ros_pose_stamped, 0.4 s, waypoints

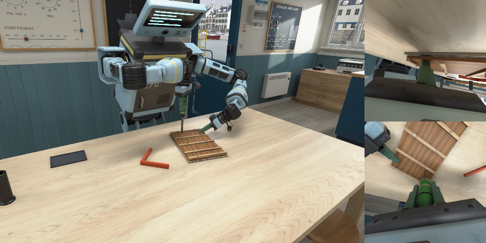R 315 28 951, 0 0 -100, 50 -87 0, 30. L 326 167 790, -55 -55 -63, 71 -70 0, 0. Base. Camera 1241 -632 1321, -76 54 -37, 57 82 3
right_pose: {position: {x: 0.3153, y: 0.0277, z: 0.9510}, orientation: {x: -0.966, y: -0.260, z: 0.002, w: 0.001}}
right_gripper: {position: 0.0296}
left_pose: {position: {x: 0.3258, y: 0.1673, z: 0.7898}, orientation: {x: 0.834, y: 0.347, z: -0.396, w: 0.165}}
left_gripper: {position: 0.0000}
base: {forward: 0.0000, left: 0.0000, turn_left: 0.000}

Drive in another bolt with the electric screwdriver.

right_pose: {position: {x: 0.3309, y: 0.0248, z: 0.9460}, orientation: {x: -0.966, y: -0.260, z: 0.001, w: 0.000}}
right_gripper: {position: 0.0002}
left_pose: {position: {x: 0.3247, y: 0.1683, z: 0.7839}, orientation: {x: 0.836, y: 0.348, z: -0.392, w: 0.162}}
